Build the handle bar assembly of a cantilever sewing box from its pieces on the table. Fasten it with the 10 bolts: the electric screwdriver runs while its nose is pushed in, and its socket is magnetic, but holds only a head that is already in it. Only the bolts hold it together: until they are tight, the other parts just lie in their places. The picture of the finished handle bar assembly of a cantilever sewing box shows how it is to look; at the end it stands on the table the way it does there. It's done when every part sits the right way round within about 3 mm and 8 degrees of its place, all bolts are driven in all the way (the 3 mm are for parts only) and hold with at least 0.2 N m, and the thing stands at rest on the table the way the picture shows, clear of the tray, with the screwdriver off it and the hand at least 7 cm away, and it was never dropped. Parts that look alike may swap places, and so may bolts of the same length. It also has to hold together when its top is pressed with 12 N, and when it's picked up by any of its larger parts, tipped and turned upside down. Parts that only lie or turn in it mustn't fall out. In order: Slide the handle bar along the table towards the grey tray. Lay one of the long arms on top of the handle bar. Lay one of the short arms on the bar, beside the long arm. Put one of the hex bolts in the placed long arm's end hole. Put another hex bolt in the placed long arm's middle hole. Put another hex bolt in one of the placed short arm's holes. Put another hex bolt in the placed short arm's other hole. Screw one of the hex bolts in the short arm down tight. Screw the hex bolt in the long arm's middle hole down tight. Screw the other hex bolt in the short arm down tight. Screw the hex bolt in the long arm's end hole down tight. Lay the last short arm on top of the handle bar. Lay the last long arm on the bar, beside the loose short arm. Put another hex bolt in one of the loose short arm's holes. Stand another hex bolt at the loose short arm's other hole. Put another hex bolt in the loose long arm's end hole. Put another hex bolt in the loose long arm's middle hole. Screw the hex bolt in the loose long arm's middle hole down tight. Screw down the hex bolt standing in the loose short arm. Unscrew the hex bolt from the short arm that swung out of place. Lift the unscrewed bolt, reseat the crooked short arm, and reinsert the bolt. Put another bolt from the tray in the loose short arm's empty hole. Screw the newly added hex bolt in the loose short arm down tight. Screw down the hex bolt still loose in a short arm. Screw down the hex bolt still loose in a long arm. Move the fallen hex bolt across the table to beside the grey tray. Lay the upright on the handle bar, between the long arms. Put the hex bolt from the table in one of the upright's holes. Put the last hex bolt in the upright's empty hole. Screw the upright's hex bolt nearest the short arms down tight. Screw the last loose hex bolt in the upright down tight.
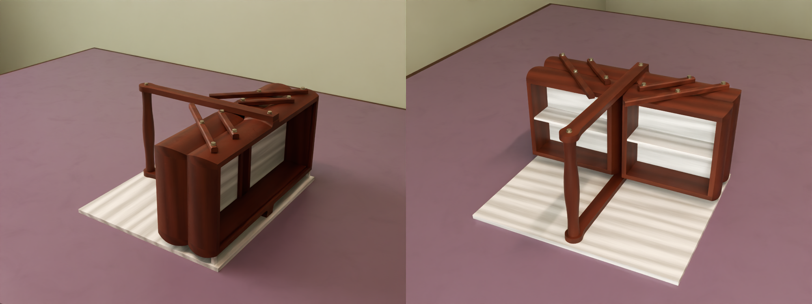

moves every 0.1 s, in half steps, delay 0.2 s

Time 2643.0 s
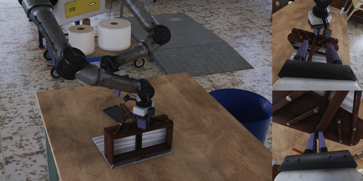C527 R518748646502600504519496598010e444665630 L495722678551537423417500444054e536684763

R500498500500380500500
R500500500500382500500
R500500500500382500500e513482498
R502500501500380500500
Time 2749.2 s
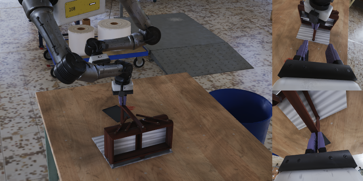C527 R491747696496600502401496515006e439676637 L470724727545552427415500447054e525693794

R500500497500618500500
R501500498498618499500
R501500498497618500500e467538532
R501500498500618500500
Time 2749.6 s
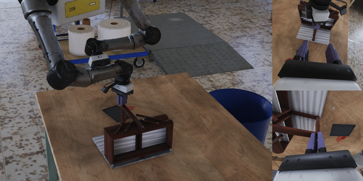C527 R492747697499600504440496580006e430686643 L470724727545552427415500447054e525693794

R503500497500616500500
R503500497500614500500e474530533
R503500497498616499500
R503500497498618499500
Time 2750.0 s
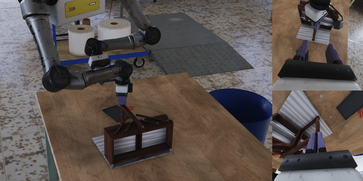C527 R494747696502600504534495594006e424694651 L470724727545552427415500447054e525693794

R501500498498618499500e471532554
R503500497498618499500
R503500497500618500500
R503500497498620499500
